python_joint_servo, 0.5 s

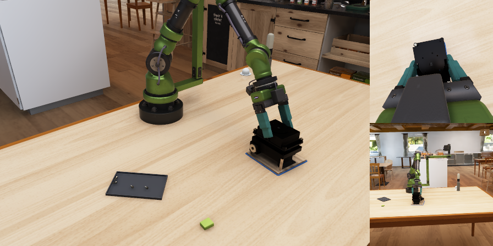R joints -46 24 -37 117 -163 -18 -163, 461 78 102, 49 -6 -87, -14 -99 -1, 75. Camera 875 -647 553, -66 58 -48, 66 75 0
arm.servo_j([-0.797, 0.420, -0.640, 2.036, -2.851, -0.317, -2.841])
arm.gripper.move(0.075)

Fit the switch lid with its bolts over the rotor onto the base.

arm.servo_j([-0.808, 0.448, -0.645, 2.048, -2.866, -0.270, -2.847])
arm.gripper.move(0.065)
